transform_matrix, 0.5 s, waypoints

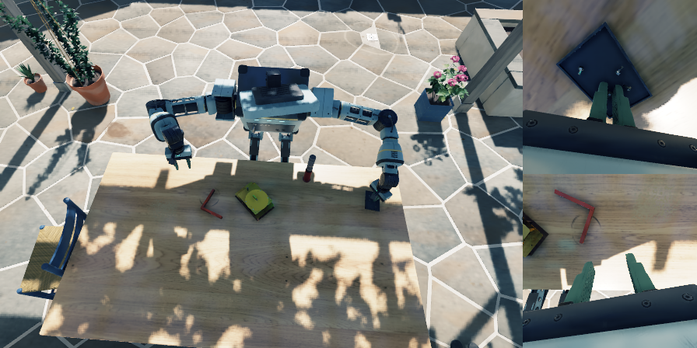R 439 -403 1037, 13 1 -99, 24 -97 3, 47. L 405 602 775, 0 0 -100, -84 -55 0, 9. Base. Camera 1118 22 2187, -50 -4 -86, -8 100 0
right matrix: 0.961 0.243 0.130 0.439 0.244 -0.970 0.006 -0.403 0.127 0.026 -0.992 1.037; gripper: 0.047
left matrix: 0.549 -0.836 0.001 0.405 -0.836 -0.549 0.001 0.602 -0.001 -0.002 -1.000 0.775; gripper: 0.009
base: 0.000 0.000 0.000

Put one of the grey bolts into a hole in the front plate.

left matrix: 0.549 -0.836 0.001 0.404 -0.836 -0.549 0.002 0.601 -0.001 -0.002 -1.000 0.776; gripper: 0.000
